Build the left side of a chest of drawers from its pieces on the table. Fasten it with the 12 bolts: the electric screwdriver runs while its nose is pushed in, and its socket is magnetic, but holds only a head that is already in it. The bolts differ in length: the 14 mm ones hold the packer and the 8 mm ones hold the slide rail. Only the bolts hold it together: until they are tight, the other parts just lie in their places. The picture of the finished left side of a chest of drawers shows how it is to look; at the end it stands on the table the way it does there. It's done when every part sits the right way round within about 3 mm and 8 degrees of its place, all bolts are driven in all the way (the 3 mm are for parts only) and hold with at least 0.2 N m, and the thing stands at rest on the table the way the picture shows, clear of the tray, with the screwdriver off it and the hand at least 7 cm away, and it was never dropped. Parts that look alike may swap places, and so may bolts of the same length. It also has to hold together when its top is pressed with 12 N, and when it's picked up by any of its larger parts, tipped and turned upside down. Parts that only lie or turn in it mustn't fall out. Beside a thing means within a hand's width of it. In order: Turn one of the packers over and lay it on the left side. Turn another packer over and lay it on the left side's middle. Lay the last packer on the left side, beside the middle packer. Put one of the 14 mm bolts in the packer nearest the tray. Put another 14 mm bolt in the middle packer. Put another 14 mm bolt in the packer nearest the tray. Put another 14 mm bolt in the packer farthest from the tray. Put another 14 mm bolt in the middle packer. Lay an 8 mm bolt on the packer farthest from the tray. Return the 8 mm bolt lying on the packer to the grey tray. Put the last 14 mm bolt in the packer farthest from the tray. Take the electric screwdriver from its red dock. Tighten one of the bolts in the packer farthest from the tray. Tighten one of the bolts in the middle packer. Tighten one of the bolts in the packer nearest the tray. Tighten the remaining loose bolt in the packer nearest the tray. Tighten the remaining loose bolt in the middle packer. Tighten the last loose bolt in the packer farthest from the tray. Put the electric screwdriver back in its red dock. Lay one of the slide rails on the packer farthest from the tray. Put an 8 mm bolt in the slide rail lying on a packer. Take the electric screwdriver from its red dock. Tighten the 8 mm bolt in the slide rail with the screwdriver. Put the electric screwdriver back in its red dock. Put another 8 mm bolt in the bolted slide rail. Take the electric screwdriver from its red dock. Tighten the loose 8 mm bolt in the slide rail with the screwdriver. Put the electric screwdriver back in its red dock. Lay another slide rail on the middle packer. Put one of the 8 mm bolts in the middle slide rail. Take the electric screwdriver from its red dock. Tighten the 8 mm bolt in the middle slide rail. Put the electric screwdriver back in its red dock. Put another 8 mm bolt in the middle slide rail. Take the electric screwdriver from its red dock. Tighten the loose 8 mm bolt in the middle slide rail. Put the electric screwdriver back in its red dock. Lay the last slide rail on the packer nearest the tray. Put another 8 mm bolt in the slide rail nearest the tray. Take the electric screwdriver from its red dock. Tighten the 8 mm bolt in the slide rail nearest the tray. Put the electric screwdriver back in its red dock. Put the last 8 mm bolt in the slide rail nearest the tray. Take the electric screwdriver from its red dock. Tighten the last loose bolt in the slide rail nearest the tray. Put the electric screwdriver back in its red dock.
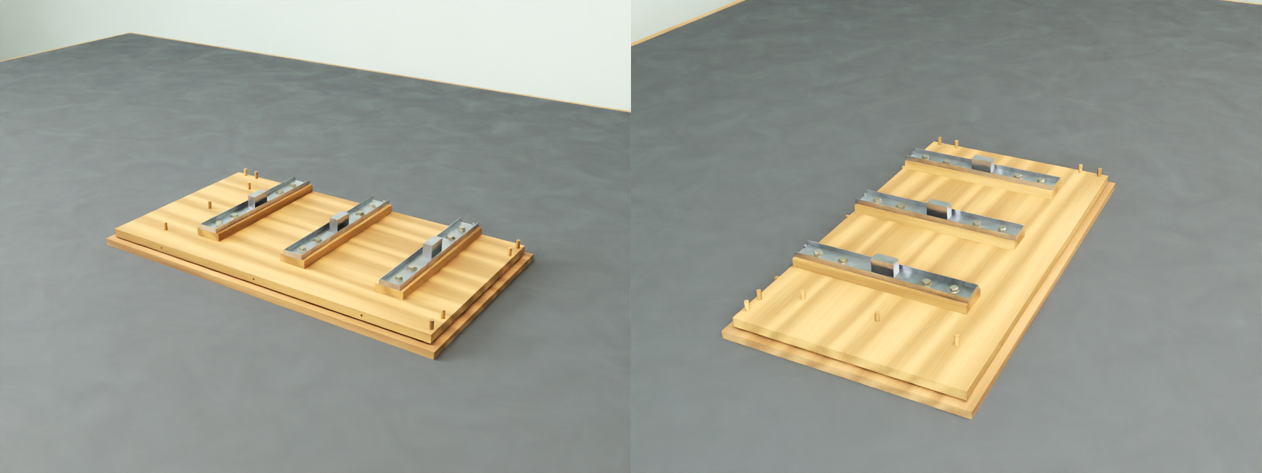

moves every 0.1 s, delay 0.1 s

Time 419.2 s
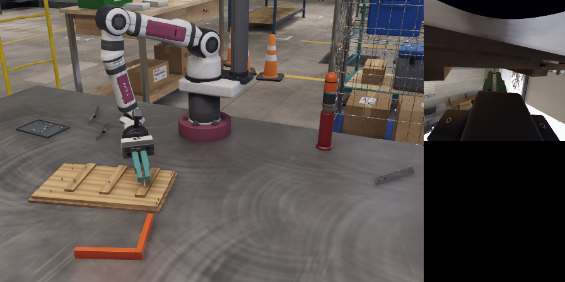C524 R460630479525523406597501526006

hold
R500501499
R499501499
R499501500
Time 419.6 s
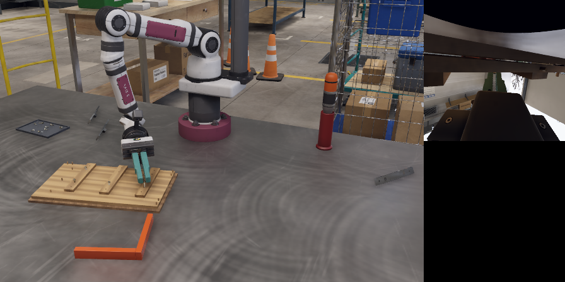C524 R460630479525523406597501526006

R499502500
hold
R500502500
R500503499
